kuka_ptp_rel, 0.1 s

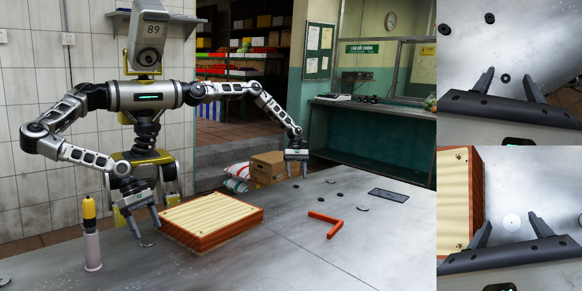R joints 66 42 -98 103 -137 50 49, 478 -116 52, 43 24 -87, 48 -87 0, 79. L joints 35 95 -90 62 -10 46 -105, 271 647 61, 44 -22 -87, -45 -89 0, 62. Torso joints 435. Base. Camera 1467 -370 587, -86 44 -25, 45 89 2

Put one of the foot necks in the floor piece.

L: PTP_REL {A1 -0.16, A2 -0.41, A3 -0.28, A4 -0.78, A5 0.69, A6 0.45, A7 -0.65}
L: GRIP(63.1)
